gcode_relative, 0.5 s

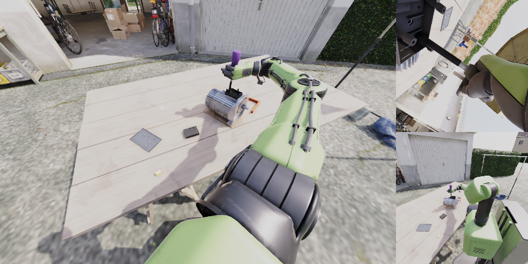R 458 -652 266, 99 -8 -7, 8 99 -8, 0, tips 10 58 120, 19 45 119, 5 45 75, -9 35 65. Base. Head -48 50. Camera 102 -58 576, 43 -48 -77, -74 -67 0

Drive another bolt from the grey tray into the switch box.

G91 G1 X-1.0 Y-0.5 Z0.6 A0.2 B-0.1 C0.0 S0.0
M100 (thumb) 0.6 0.6 -1.0
